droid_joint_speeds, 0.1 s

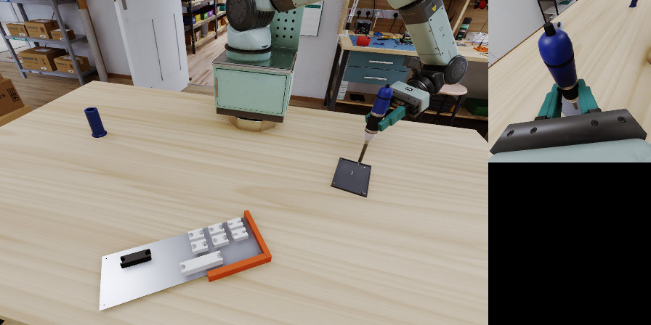R joints -61 65 29 83 -60 99 -15, 228 371 929, 54 -67 -51, -78 -63 0, 32. Camera 897 161 1247, -77 -16 -61, -23 97 3

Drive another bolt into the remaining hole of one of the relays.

[0.35, -0.30, -0.09, 0.74, -0.05, -0.35, 0.20, 1.00]
